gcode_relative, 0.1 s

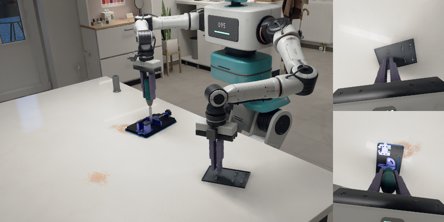R 472 -109 149, 0 0 -100, 26 -97 1, 35. L 498 393 39, 0 0 -100, -48 88 0, 9. Base. Camera 1173 1240 703, -46 -80 -38, -85 52 -6

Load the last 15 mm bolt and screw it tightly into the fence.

T1 G91 G1 X0.6 Y-0.9 Z-0.1 A0.0 B0.0 C0.0 S25.2
T2 G91 G1 X0.0 Y0.0 Z0.0 A0.0 B0.0 C0.0 S9.6
